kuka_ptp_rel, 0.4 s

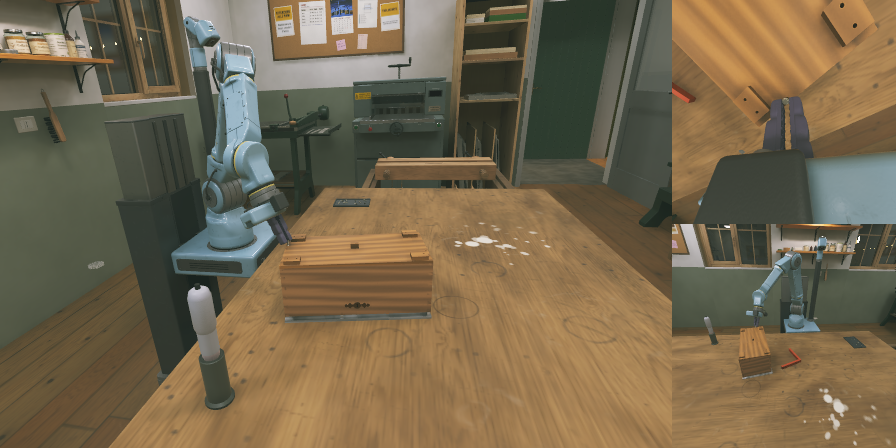R joints 24 18 -34 123 48 36 -91, 380 -341 154, 44 -16 -88, -34 -94 0, 6. Torso joints 405. Base. Camera 661 -1092 479, -20 91 -35, 98 19 -5

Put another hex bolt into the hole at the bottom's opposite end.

PTP_REL {A1 0.17, A2 0.12, A3 0.18, A4 0.12, A5 0.43, A6 -0.16, A7 -0.37}
GRIP(11.1)
